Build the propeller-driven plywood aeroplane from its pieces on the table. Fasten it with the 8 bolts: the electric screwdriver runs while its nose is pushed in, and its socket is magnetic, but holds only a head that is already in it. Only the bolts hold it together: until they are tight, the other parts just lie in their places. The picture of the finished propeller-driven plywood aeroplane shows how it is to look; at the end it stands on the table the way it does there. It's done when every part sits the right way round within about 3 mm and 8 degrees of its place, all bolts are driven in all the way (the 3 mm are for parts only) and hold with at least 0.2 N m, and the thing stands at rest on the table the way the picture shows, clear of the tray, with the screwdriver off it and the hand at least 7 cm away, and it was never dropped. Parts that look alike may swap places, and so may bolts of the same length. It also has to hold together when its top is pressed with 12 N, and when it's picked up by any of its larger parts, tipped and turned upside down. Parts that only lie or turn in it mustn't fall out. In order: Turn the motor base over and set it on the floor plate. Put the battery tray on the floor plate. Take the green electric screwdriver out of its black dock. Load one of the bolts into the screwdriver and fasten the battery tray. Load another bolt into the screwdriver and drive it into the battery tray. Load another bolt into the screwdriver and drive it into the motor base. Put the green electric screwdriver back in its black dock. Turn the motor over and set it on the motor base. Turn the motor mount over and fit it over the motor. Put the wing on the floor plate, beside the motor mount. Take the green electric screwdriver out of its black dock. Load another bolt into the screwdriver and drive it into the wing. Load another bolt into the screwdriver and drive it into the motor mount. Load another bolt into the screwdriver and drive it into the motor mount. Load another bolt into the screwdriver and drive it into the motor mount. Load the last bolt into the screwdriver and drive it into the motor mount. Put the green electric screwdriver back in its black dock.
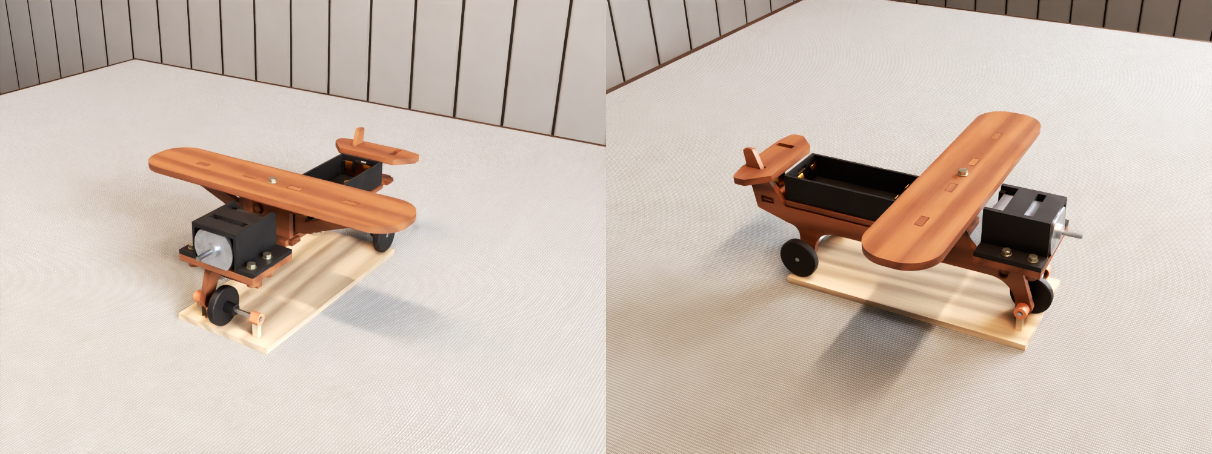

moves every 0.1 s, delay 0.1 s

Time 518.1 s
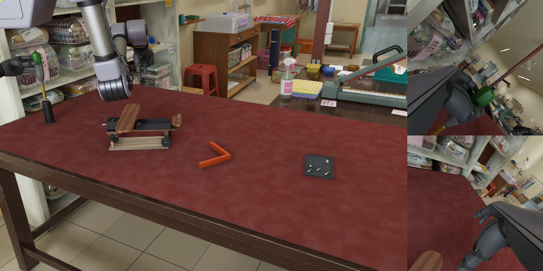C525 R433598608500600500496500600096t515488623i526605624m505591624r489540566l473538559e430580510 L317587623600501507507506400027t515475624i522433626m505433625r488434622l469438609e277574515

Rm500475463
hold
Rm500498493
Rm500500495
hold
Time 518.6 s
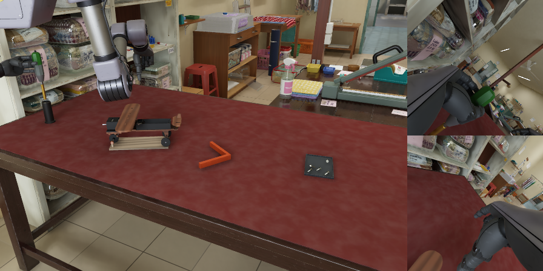C525 R433598608500600500496500600072t515488623i526605624m505543578r489540566l473538559e430580510 L317587622600501507507506400027t515475624i522433626m505433625r488434622l469438609e277574515

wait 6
Lr500504499
Lr500504499
hold
R501500500500501500500t500502500i499494501 L500498500
R506503498500506500500t500505501i499490501 L501491500
R513508496500513500500t500508501i499489501 L504484499500502500500
R522514492500522500500t500509501i499490499 L512479497501506500500
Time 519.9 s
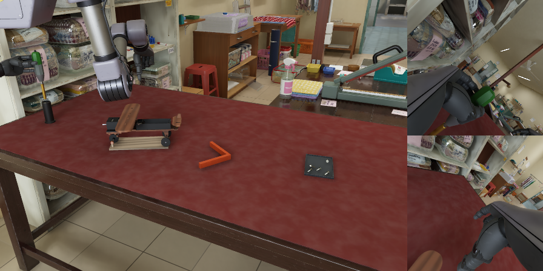C525 R435598608500600500501500600064t515492624i525596625m505544574r489540566l473538559e431580508 L317585622600501507507506400027t515475624i522433626m505433625r488434622l469438609e277574515

R528518489500529500500t499510501i499490494 L521479495502511501500
R532520489500532500500t500510496i500490489 L532478493503517501500r500504499
R533521489500534499500t500511491i499491487 L540477491504521501500
R533521489500535499500t500510487i499491491 L546476490505523501500
R533522488500535499500t500509488i499491496 L548475488505524501500
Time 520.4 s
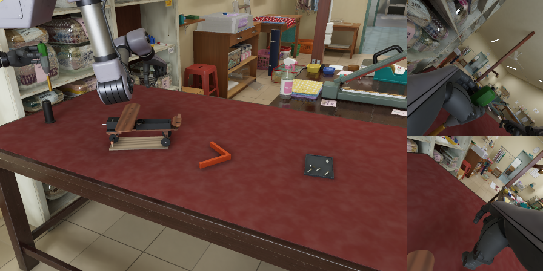C525 R448607603499600500546500589040t515507621i524580614m505544574r489540566l473538559e432580503 L329576619599502485485510402027t516475624i522433626m505433625r488434622l469438609e283575520

R533522489500534499500t500509492i499490498 L547475488505525501500
R533522489500535499500t500510496i499490499 L547474490505525502500
R534521491500535500500t500510499 L546475490505524502500
R535521491500535500500t500510500i499495500 L544477489504522502500
R534520490499534500500t500508500i499495500 L535483491503517501500
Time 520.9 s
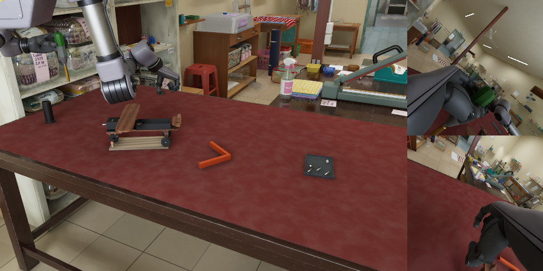C525 R466619597499600501591500541015t515524608i523565609m505544574r489540566l473538559e437579506 L355563611582508443443517420027t516475624i522433626m505433625r488434622l469438609e305572539

R533521488499535500500t500506500 L526486494502513501500r500504499
R532520489500534499500t501497499i500497499m500500499 L512493498
R532521489500533499500t501501498i500493497m500500497r500500498l500500498 L504497500501502500500t504466487
R533521489499534500500t501507497i499490495m500500497r500500497
R534521489499535500500t500509497i499491496m500500497r500500497l500500497
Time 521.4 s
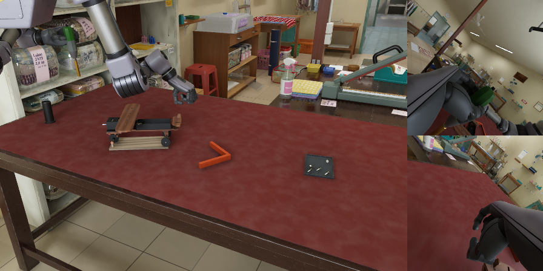C525 R484630591500600500598500481005t516530607i522556608m505544572r489540565l473538558e444576517 L363558608572511432431518430027t516475624i522433626m505433625r488434622l469438609e312569543

R533519490500533500500t499500502i500506503m500500502r500500502l500500502
R530518489500531499500t499497503
R524514491500525499500m500500503
R516509494499517500500
R508505497499509500500
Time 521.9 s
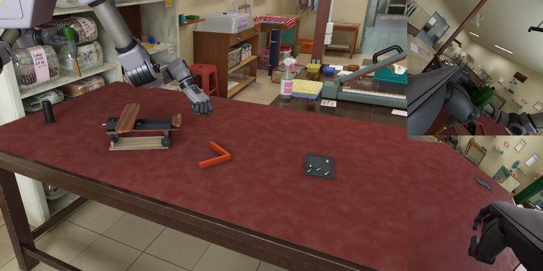C525 R498639586500600500576500435004t515533608i522560609m505544574r489540566l473538560e450571529 L364558608572511432431518430027t515475624i522433626m505433625r488434622l469438609e312569543

hold
hold
hold
hold
hold
B499498499
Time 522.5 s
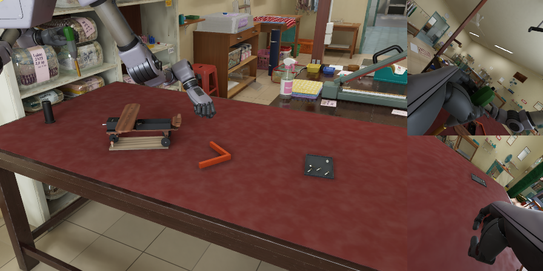C525 R500640586500600500572499431005t515532609i522560609m505544574r489540566l473538560e450571531 L363558608572511432431518430027t515475624i522433626m505433625r488434622l469438609e312569543

B497491497
B494482493
B491471489
B488463486
B486454483
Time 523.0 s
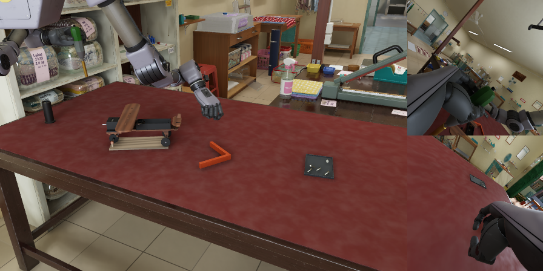C525 R510640581500600500571500429005t515532609i522560609m505544574r489540566l473538560e457571527 L374558606571511430430518431027t515475624i522433626m505433625r488434622l469438609e319569542

B483447481
B481441478
B479435476
B478433475
L500499500 B477432475
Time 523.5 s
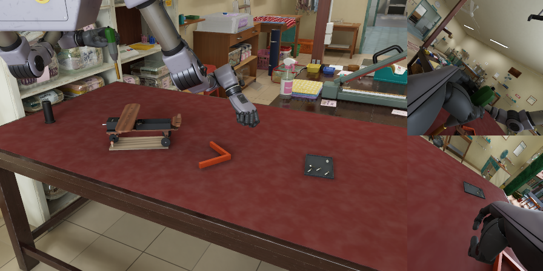C525 R550639558500600500565499424005t515532609i522560609m505544574r489540566l473538560e494571508 L417558594565511424424518438027t515475624i522433626m505433625r488434622l469438609e358569535

Lr500505499 B477431474
Lr500505499 B478432474
Lr500505499 B478434475
Lr500505499 B479437477
Lr500505499 B481443479
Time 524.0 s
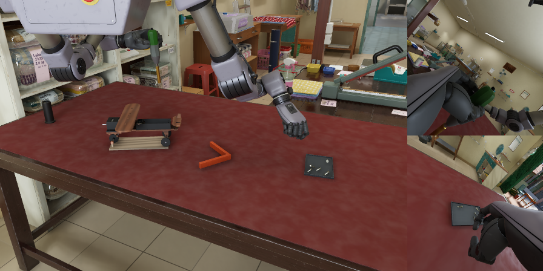C525 R590639530500600500557500418005t515532609i522560609m505544574r489540566l473538560e530571486 L460558578558511419419518445027t515475624i522433626m505433625r488434622l469438609e397569525

Lr500505498 B485451482
Lr500506498 B487459485
Lr500505498 B489466487
Lr500504499 B492476491
Lr500504499 B496486495
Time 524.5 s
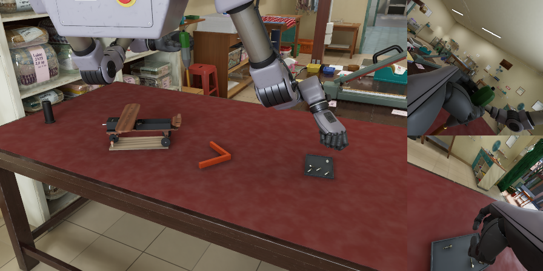C525 R611639513500600499553499415005t515532609i522560609m505544574r489540566l473538560e547571473 L484558567554510416416518449027t515475624i522433626m505433625r488434622l469438609e416569518

hold
Lr500505499
Lr500505499
Lr500505499
Lm500509497r500505498
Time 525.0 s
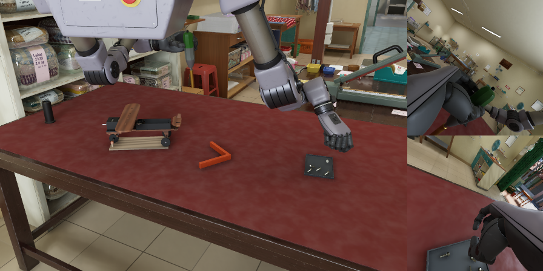C525 R613640512500600500553500415005t515532609i522560609m505544574r489540566l473538560e551571470 L486558567553511416416518449027t515475624i522433626m505433625r488434622l469438609e420569517

hold
Lr500505498
Lr500504499
Lr500504499
Lr500504499
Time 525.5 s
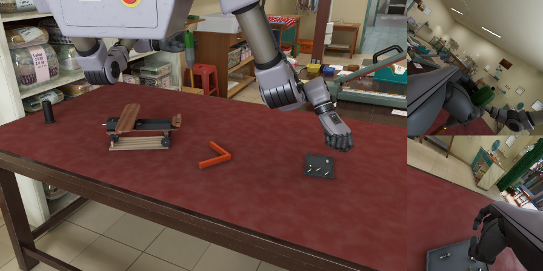C525 R613640512500600499553499415005t515532609i522560609m505544574r489540566l473538560e551571470 L486558567553511416416518449027t515475624i522433626m505433625r488434622l469438609e420569517

Lr500505499
Lr500505499
Lr500505499
Lr500505498
Lr500505498
Lr500505499
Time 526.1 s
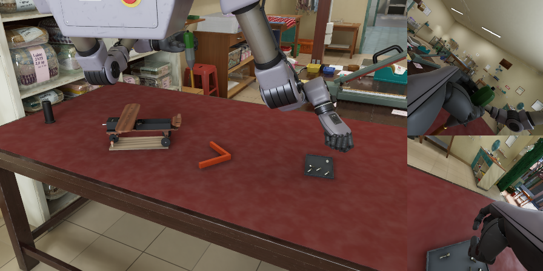C525 R613640512500600499553499415005t515532609i522560609m505544574r489540566l473538560e551571470 L486558567553511416416518449027t515475624i522433626m505433625r488434622l469438609e420569517

Lr500504499
Lr500504499
Lr500505498
R497503497 Lr500505498
R493508492 Lr500505499
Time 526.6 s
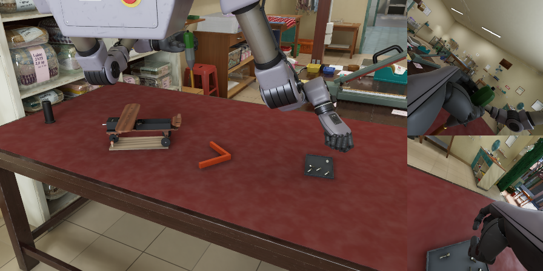C525 R613640511500600500553499415005t515532609i522560609m505544574r489540566l473538560e551571470 L486558567553511416416518449027t515475624i522433626m505433625r488434622l469438609e420569517

R486516485 Lr500504499
R480522480 Lr500504499
R480525481 Lr500505499
R485524485501500500500 Lr500505499
R492521492 Lr500505499
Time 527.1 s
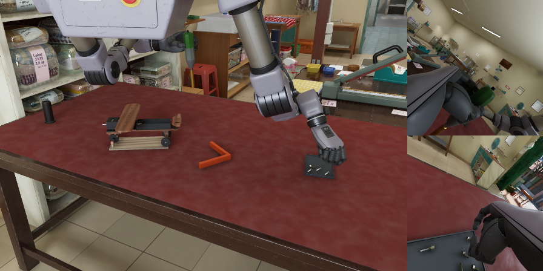C525 R605649503500600499553500415005t515532609i522560609m505544574r489540566l473538560e546574463 L486558566553511416416518449027t515475624i522433626m505433625r488434622l469438609e420569517

R497519496 Lr500505498
R499516499 Lr500506498
R500512500 Lr500505498
R500507500 Lr500505499
Lr500504499
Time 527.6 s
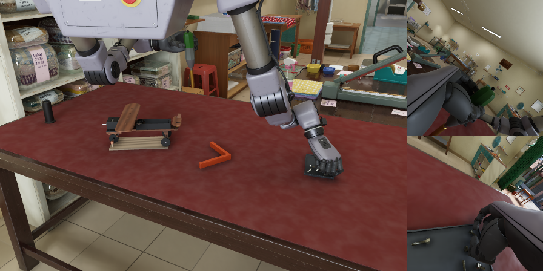C525 R604657502500600500553500415005t515532609i522560609m505544574r489540566l473538560e544575465 L486558567553511416416518449027t515475624i522433626m505433625r488434622l469438609e420569517

Lr500505499
Lr500505498
Ri500501501 Lr500505498
Lr500505499
Lr500504499
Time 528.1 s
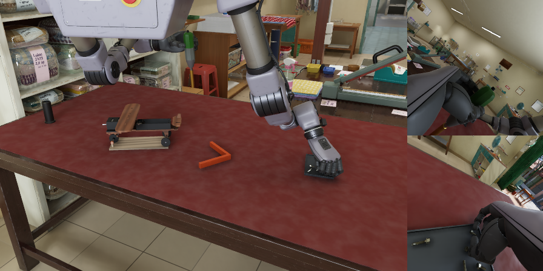C525 R604658502500600500553500415005t515532609i522560609m505544574r489540566l473538560e544575465 L486558567553511416416518449027t515475624i522433626m505433625r488434622l469438609e420569517

Lr500504499
Ri500502501 Lr500505498
Lr500505499
Lr500505499
R500501500 Lr500504499
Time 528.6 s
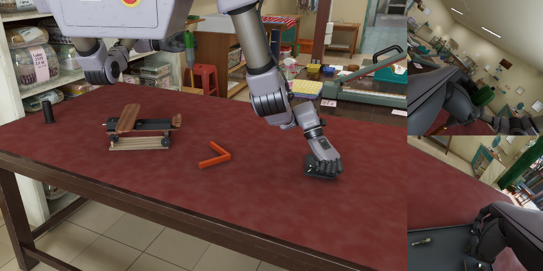C525 R604658502500600500553500415005t515532609i522560609m505544574r489540566l473538560e544575465 L486558567553511416416518449027t515475624i522433626m505433625r488434622l469438609e420569517

R500502500 Lr500505498
Lr500505498
R500502500 Lr500505499
Ri500502502 Lr499504499
Rt500503500i500499501 Lr500504499
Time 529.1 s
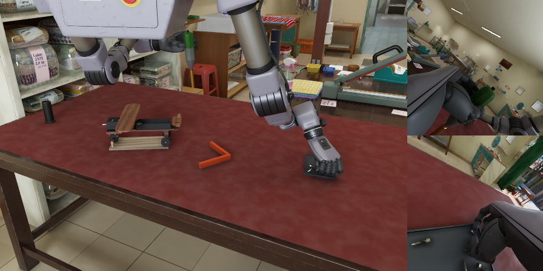C525 R604658502501600500553500415005t515532609i522560609m505544574r489540566l473538560e544575465 L486558567553511416416518449027t515475624i522433626m505433625r488434622l469438609e420569517

Rt500505500i499496501 Lr500505498
Lr500505499
Rt500504500i499496501 Lr500505499
Rt500503500i499496501 Lr500504499
Rt500503500i499495500 Lr500505498
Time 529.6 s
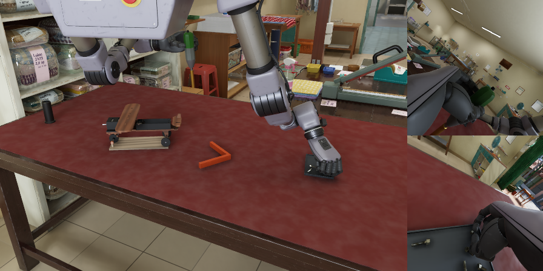C525 R604658502501600500553500415000t515538609i522555610m505544574r489540566l473538560e544575465 L486558567553511416416518449027t515475624i522433626m505433625r488434622l469438609e420569517

R499503501t500504500i499495500 Lr500505498
R498503501t500500499i500499499 Lr500505499
Rt501503498i500497498m500500499r500500499l500500499 Lr499504499
Ri500496497m500500497r500500497l500500498 Lr499504499
R498502500l500500497 Lr500505498
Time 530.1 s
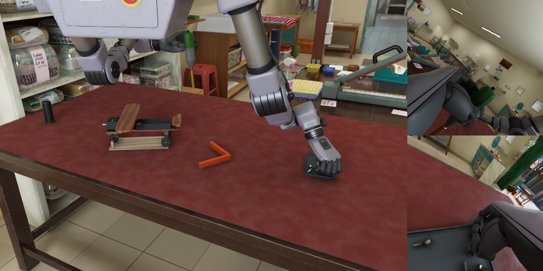C525 R604658502501600500553500415000t515540608i521553610m505544573r489540565l473538559e544575466 L486558567553511416416518449027t515475624i522433626m505433625r488434622l469438609e420569517

Rt501504498i500495497m500500497r500500497 Lr500505499
R498503500i499494497m500500497r500500497l500500498 Lr499505499
Rm500500497l500500498 Lr499504499
Rt501502499i500496498m500500497r500501498 Lr500505498
Rl500501499 Lr500505498
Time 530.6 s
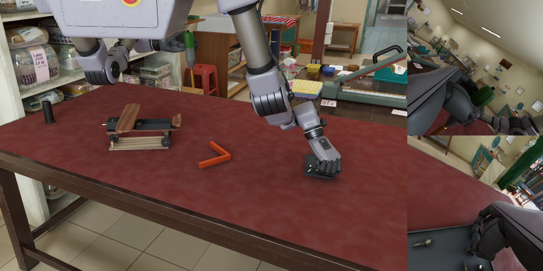C525 R604658502501600500553500415000t515541607i521552609m505544569r489541561l473538555e544575466 L486558567553511416416518449027t515475624i522433626m505433625r488434622l469438609e420569517

Lr499505499
Lr499504499
Rm500500501r500500501 Lr499504499
Lr499505499
Lr499505499
Lr499505499
